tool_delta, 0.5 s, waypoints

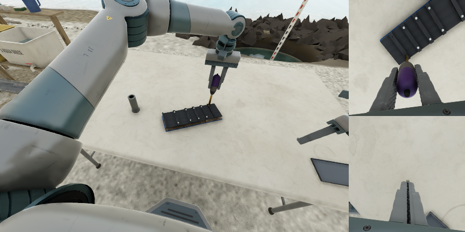R 530 492 277, -34 94 7, 90 30 31, 2. L 194 408 533, 1 100 3, -97 0 23, 33. Base. Head 14 50. Camera 1336, 0 77 64, 100 0 0

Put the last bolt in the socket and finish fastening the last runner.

R612438533521519452498 L501500504500501500467 B500500500 E499500
